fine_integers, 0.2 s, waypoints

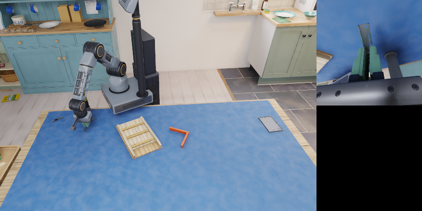R 378 274 102, -13 -20 -97, 80 -60 2, 7. Base. Camera 454 1475 1085, -35 -71 -61, -89 46 -3
37841,27437,10233,26900,13350,-3146,685,0,0,0

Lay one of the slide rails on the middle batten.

29765,33056,10528,29024,9085,-3450,27,75,2,-1
